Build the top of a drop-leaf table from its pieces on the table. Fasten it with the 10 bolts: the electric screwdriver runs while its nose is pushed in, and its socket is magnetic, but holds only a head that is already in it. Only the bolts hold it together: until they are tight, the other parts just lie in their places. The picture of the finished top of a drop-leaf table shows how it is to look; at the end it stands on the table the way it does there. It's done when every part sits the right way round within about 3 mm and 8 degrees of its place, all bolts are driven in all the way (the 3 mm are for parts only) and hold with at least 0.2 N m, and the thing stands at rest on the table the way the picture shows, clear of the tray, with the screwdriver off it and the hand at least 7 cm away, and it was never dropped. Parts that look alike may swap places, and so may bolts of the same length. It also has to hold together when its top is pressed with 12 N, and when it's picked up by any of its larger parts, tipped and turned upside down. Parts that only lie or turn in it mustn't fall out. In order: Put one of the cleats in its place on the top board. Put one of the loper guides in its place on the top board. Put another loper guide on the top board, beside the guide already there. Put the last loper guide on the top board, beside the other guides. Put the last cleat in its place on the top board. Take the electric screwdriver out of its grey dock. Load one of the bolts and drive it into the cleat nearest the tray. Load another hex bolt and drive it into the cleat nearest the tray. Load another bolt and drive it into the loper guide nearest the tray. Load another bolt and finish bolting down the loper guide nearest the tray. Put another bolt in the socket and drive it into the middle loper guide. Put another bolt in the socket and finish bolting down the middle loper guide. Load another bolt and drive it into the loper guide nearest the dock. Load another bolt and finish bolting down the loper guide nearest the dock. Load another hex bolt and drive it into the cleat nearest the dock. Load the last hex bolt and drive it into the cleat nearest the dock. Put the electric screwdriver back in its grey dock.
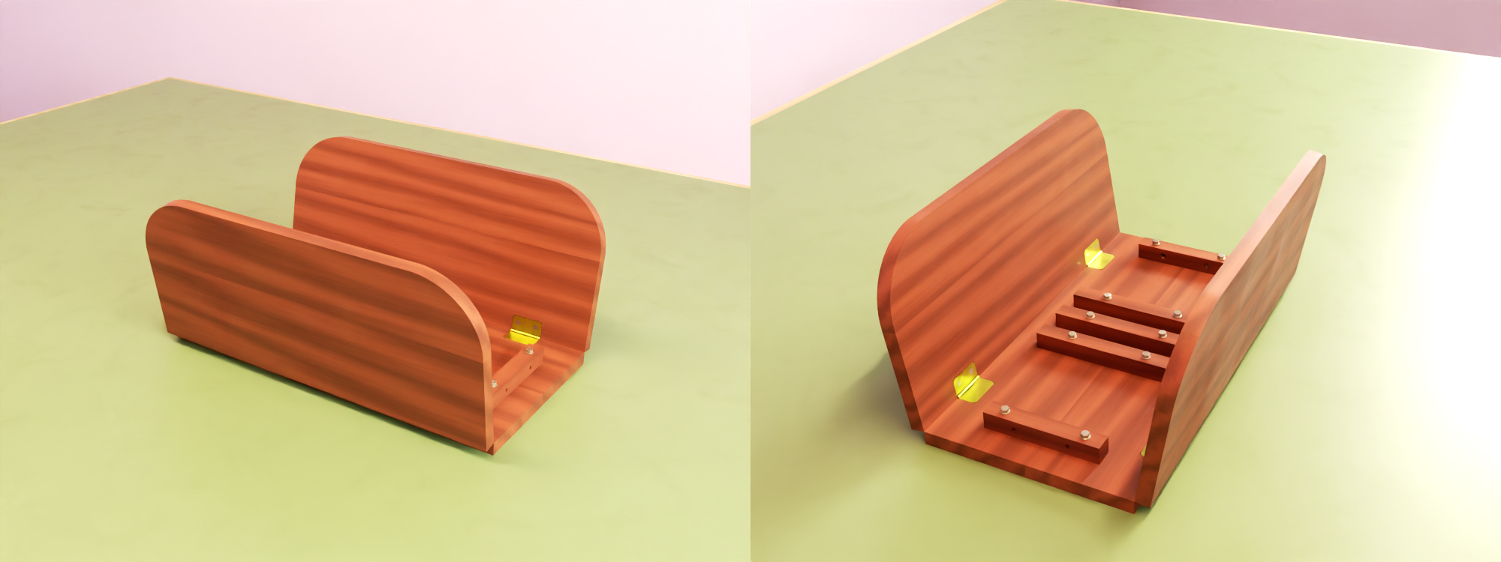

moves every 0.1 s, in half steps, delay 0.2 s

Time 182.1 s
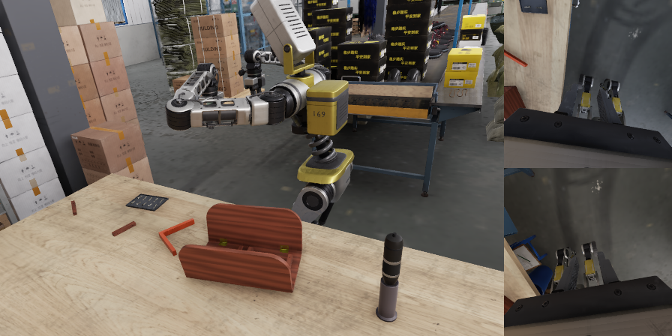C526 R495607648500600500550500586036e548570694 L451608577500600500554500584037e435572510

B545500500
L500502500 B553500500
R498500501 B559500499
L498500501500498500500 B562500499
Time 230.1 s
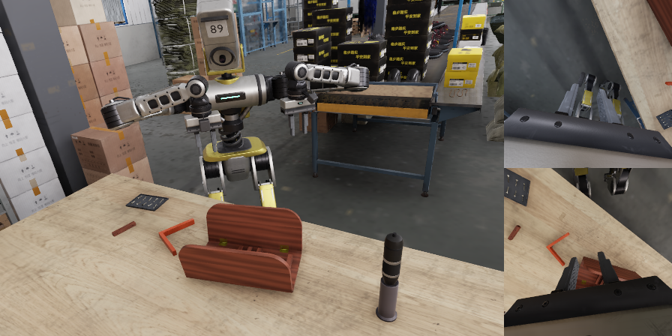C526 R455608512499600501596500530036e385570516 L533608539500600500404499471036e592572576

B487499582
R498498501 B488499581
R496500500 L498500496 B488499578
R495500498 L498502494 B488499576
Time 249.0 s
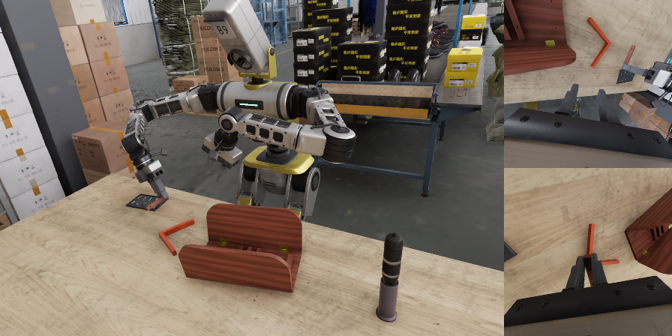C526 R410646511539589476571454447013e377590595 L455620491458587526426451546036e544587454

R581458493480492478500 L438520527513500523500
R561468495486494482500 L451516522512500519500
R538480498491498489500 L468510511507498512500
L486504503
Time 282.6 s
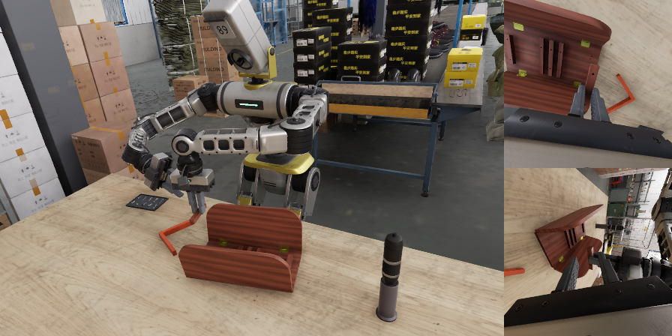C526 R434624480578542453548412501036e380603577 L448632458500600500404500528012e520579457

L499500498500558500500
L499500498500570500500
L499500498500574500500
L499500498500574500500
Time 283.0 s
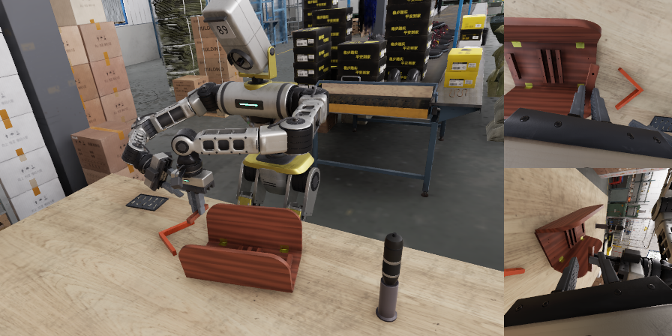C526 R434624480578542453548412501036e380603577 L448632458500600500416500554012e520579457

L499500498500574500500
L499498498500576500500
L498498496500576500500
L498500496500576500500
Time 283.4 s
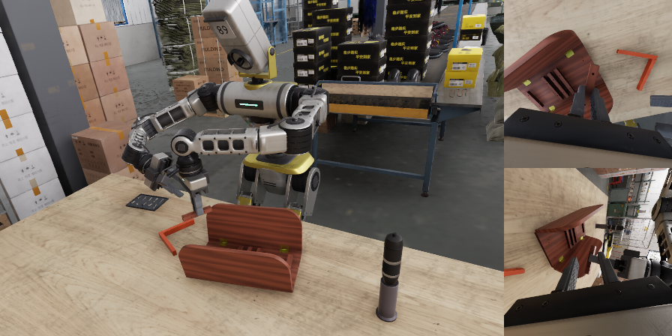C526 R434624480578542453548412501036e380603577 L447632458500600500464500593012e519579457

L499502498500576500500
L499500498501576502500
L499500498501576502500
L499500498500576500500
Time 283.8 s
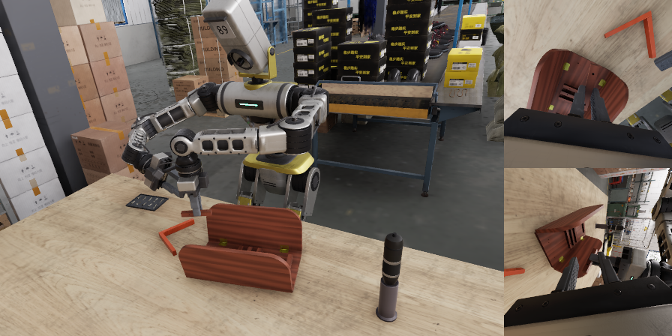C526 R434624480578542453548412501036e380603577 L447632457501600500514500599012e519579457

L499500498500574500500
L499500498500574500500
L499500498500576500500
L499500498500576500500
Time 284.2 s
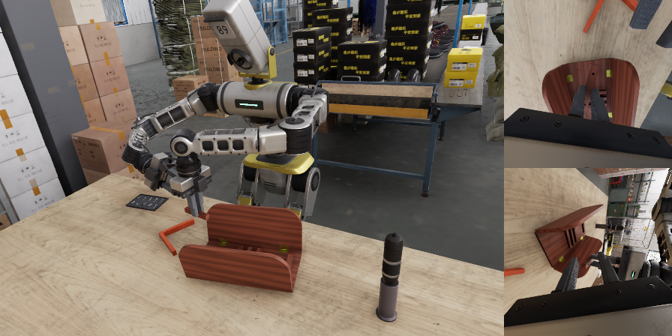C526 R434624480578542453548412501036e380603577 L447632457500600500566500575012e519579457

L499500498500576500500
L499500498500576500500
L499500498500574500500
L499500498500566500500
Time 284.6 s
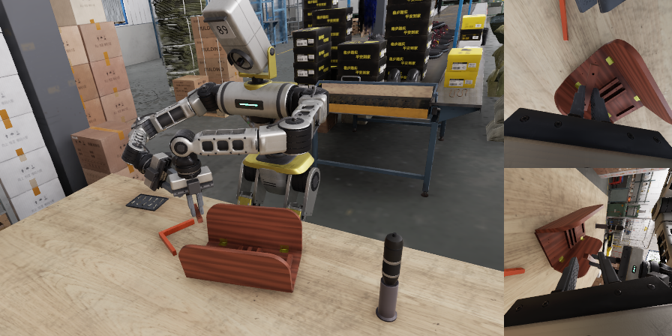C526 R434624480578542453548412501036e380603577 L447632456500600500596500527012e519579458

L499500498500552500500
L499500498500536500500
L500500500500518500500
hold
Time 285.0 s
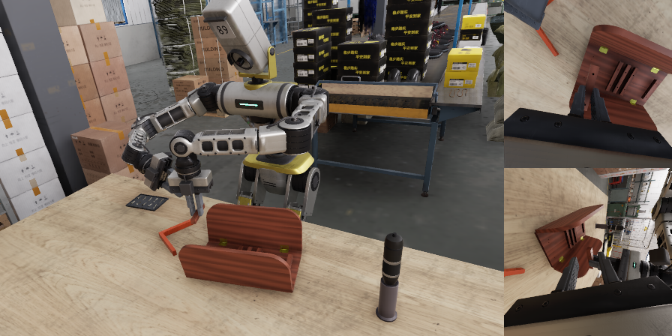C526 R434624480578542453548412501036e380603577 L447632456500600500598500479012e519579458

hold
hold
hold
hold
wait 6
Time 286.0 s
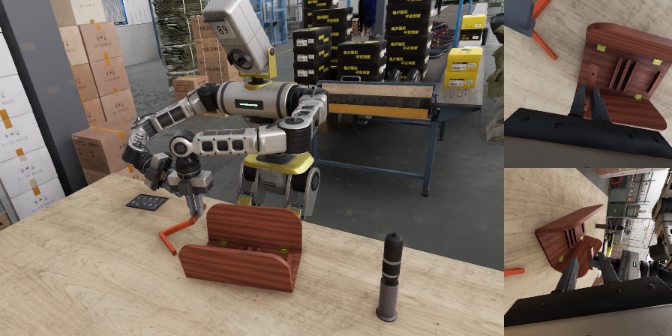C526 R434624480578542453548412501036e380603577 L447632456500600500596500471012e519579458

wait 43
L500516500
L500538500
L500562500
L500576500
L499584498
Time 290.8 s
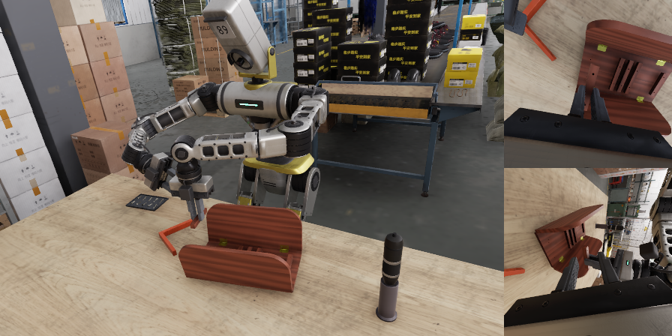C526 R434624480578542453548412501036e380603577 L447637456500600500596500471012e519581458

L498584501
L498580501
L500576500
L500564500
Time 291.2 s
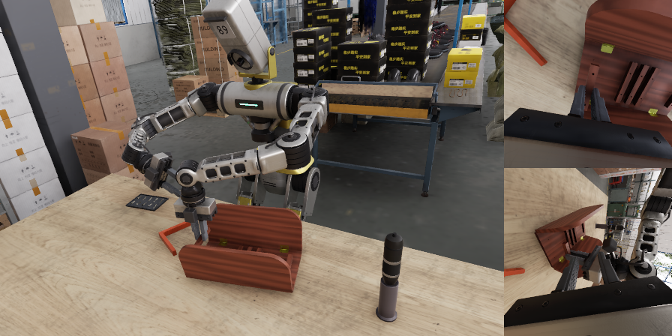C526 R434624480577542453548412501036e380603577 L446655456500600500596500471012e518590459

L500548500
L500530500
hold
hold
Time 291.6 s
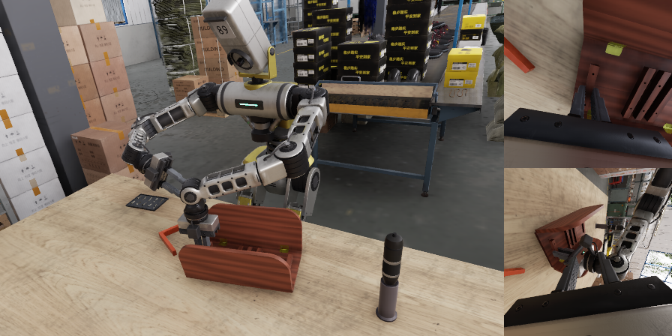C526 R434624480577542453548412501036e380603577 L446668456500600500596500471012e517597461

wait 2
L502500499
hold
L500500500
hold
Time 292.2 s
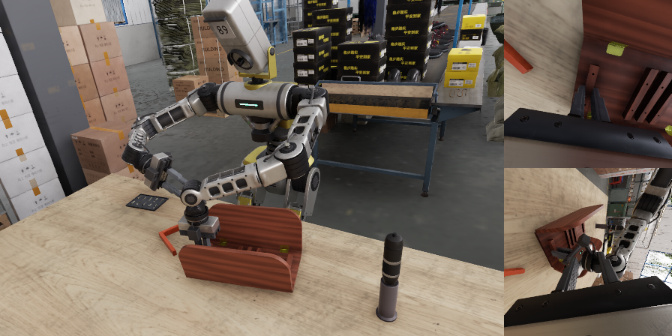C526 R434624480578542453548412501036e380603577 L447669456500600500596500471012e517597461

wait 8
L500502500
L502508499
L502510499
hold
hold
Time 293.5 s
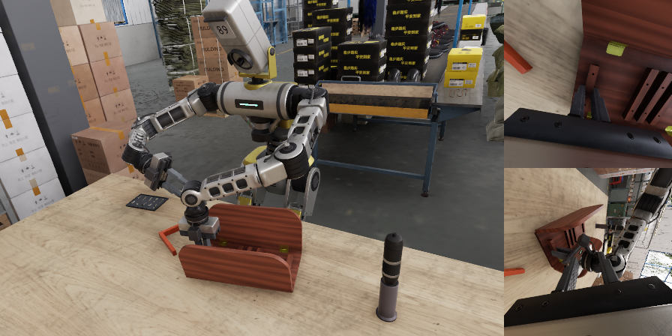C526 R434624480578542453548412501036e380603577 L447670456500600500596500471012e517598461

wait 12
L501502502
L501508502
L501512502
L500510500
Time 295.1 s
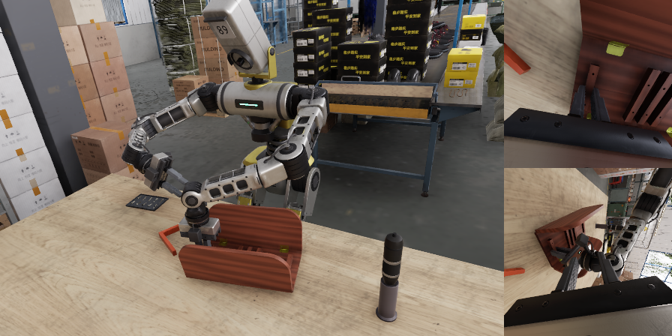C526 R434624480578542453548412501036e380603577 L447670456500600500596500471012e517598461

hold
hold
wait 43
R490498506 L500508500500500500514
R470490521501500502500 L500504500500500500507
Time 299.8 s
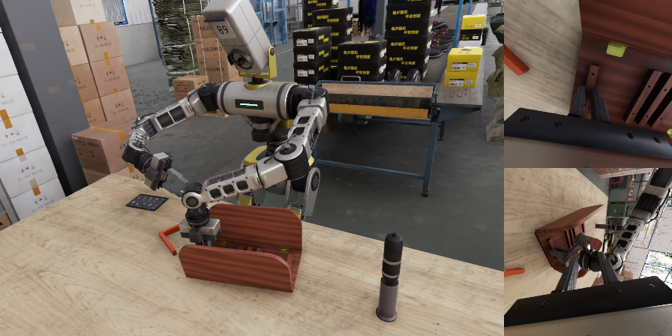C526 R434624480577542453548412501036e380603577 L447671456500600500596500471012e517599461

R454492540505500507497
R449508566513500516507
R449526581518500523500
R447536588519500527497
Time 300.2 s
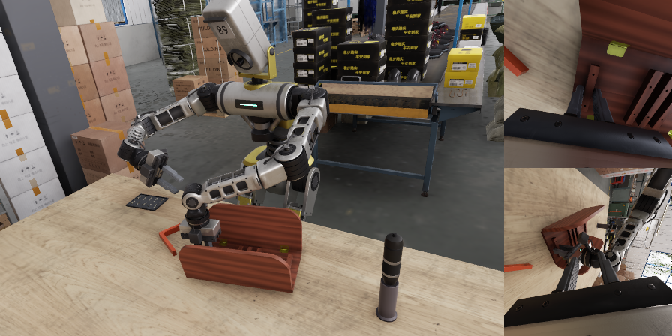C526 R429622485576545453550414500033e379601582 L447672456500600500596500471019e517599461

R448540590520502529495 L500492500
R448540590521502530500 L500476500
R449540592520502529497 L500454500500500500505
R448538590522502528500 L500432500
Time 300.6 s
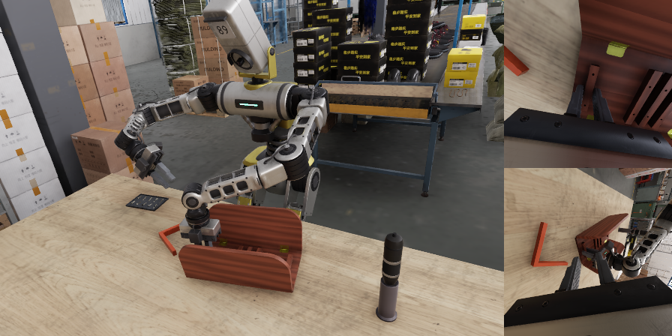C526 R417629504565565460566426487028e378593598 L447671456500600500596500471019e517598461

R448538590522502528500 L498416501500500500507
R448536590520502529500 L498404501
R446536591521502530495 L506400498500498500506
R444536592521502530500 L519404492500496500500
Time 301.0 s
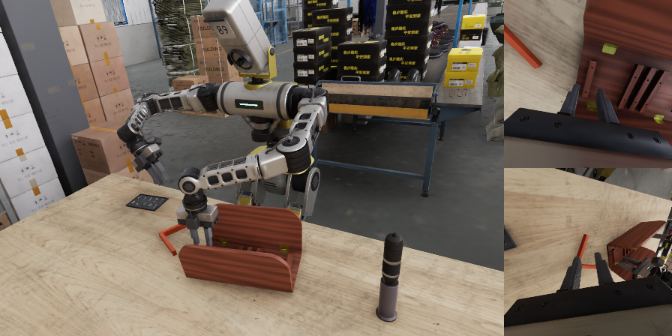C526 R404639526546584472581447474025e381585615 L447654456500600500596500471031e519589458

R446536591520504529500 L540422482500492500503
R446534591518504529497 L566450467500486500500
R446534591518502529495 L584472457502480499500
R446532591520502529500 L590478455502478499500
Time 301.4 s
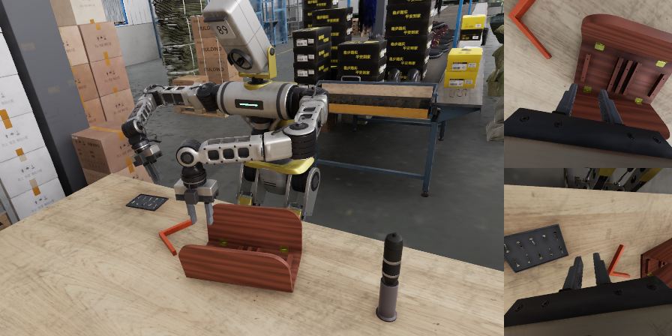C526 R393646544528595483589468467020e385580624 L451637454499600499597500475040e524582456

R453528582518504527500 L590480455499480498505e583484492
R465522562513504523500e518484523 L591482452499480498500
R477514539508502514500 L591482452500478500503
R490506517504500505500 L590482455502478499500
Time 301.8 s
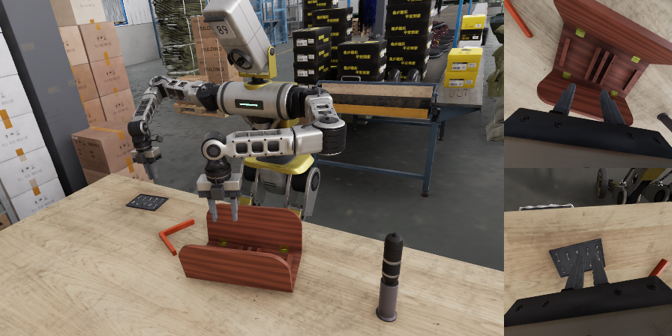C526 R382653563506600496592493462015e391572632 L470631444500600499599500490045e542579453

R498502505503500501503 L590480455502480499503
L590480455499480498500
R499500498500500500495 L592480454499480498503
L592478454500480500500
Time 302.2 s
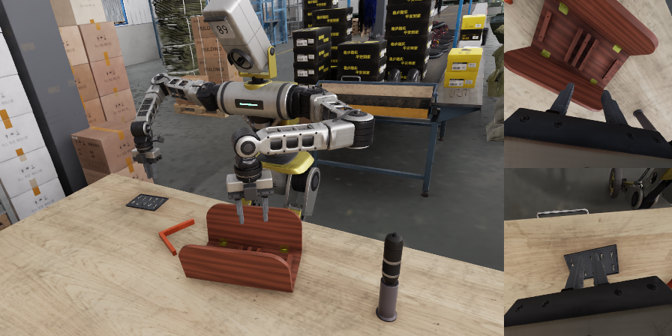C526 R379655569500600500592500461018e392572634 L493626433500600500600500508051e563577456

R500500500 L590478455500478500503
L587480454500478500500
L590480455499480498503
L592478454499480498500
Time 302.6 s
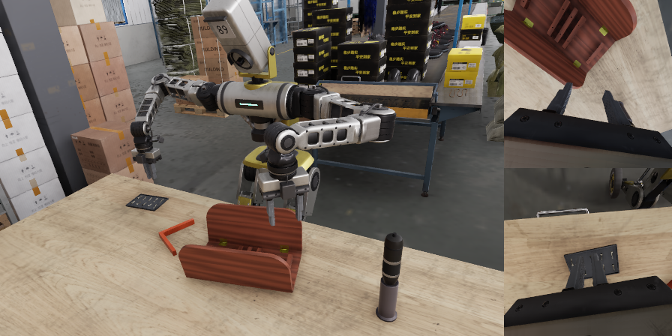C526 R379654569500600500592500461014e392572634 L510622424499600500598501522057e573576459

L592478454500478500503
L590480455500478500500e526488517
L590480455499480498500
L592478454499480498500
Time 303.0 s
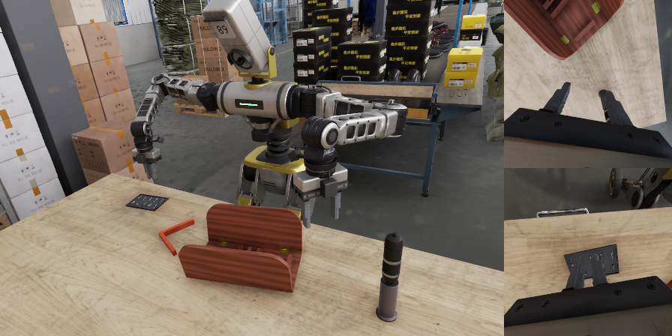C526 R379654569500600500592500461014e392572634 L530617414500600500593501537063e582576464

L590480455500480500505
L588482456500480500500
L579482461499482498500
R500500500 L561486469499486498500
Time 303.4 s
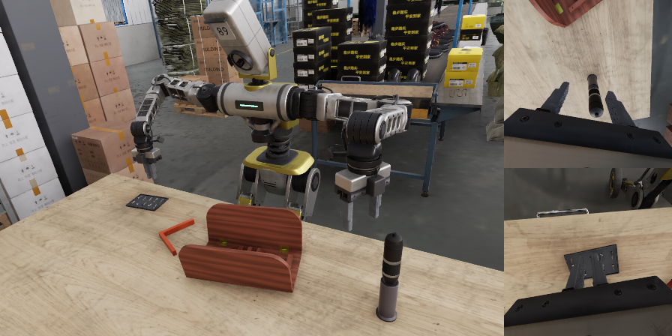C526 R379654569500600500592500461014e393572634 L553612403499600500585500553068e585574466

L537492481499490498500
L516496491
L504498498499498498505
L500500500500500500500
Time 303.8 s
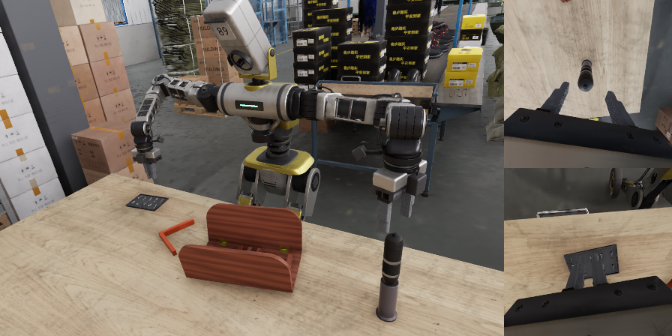C526 R379654569500600500592500461014e393572634 L564610398500600500579500561068e583573465

hold
L499500498500500500497
hold
L500500500
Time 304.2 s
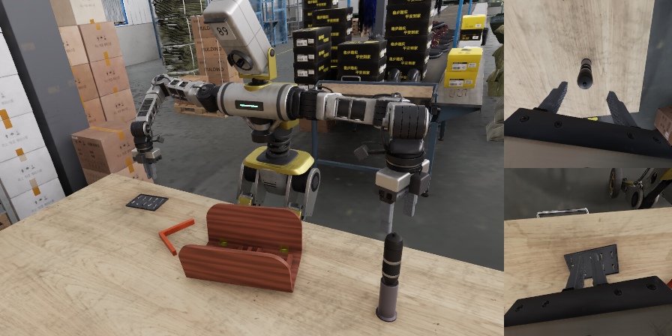C526 R379654569500600500592500461014e393572634 L565609398500600500579500561073e583572465

hold
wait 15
L497512497
L493530492500500500495
L494546491
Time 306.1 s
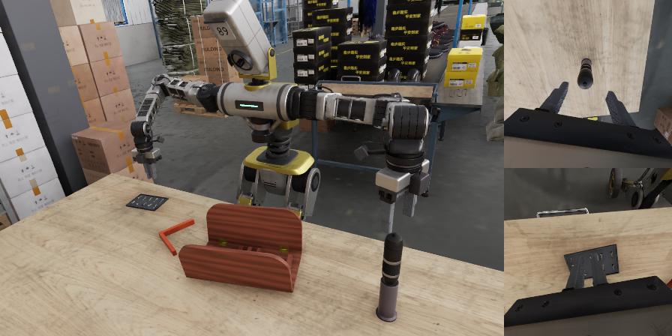C526 R379654569500600500592500461014e393572634 L565609397500600500579500561070e583572465

L497556493500500500494
L498560496
L497562499498500501497
L500558500
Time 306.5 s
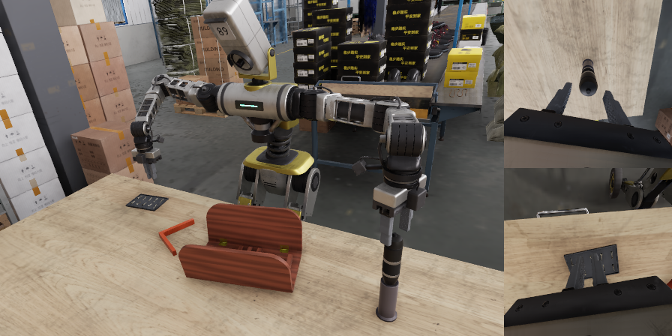C526 R379654569500600500592500461014e393572634 L563619396500600500579499561059e583575464

L500552500
L500542500
L500532500
L500518500
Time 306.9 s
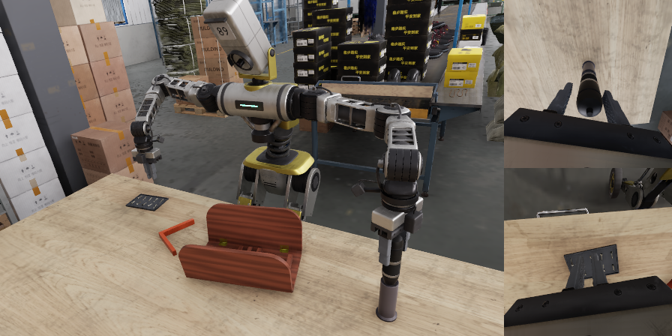C526 R379654569500600500592500461014e393572634 L563631396500600500579500561056e584579465

hold
hold
L500500500500500500460
L500500500500500500460
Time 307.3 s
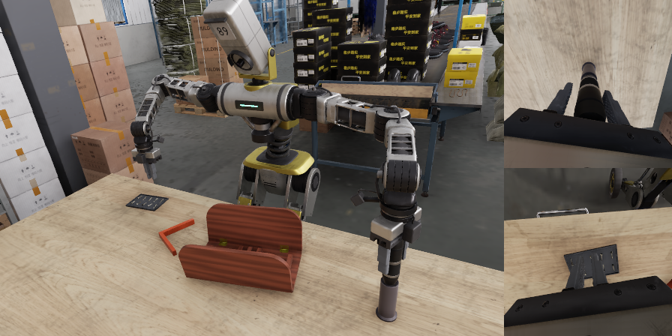C526 R379654569500600500592500461014e393572634 L563636396500600500579500561056e584581465

L500500500500500500460
hold
hold
hold
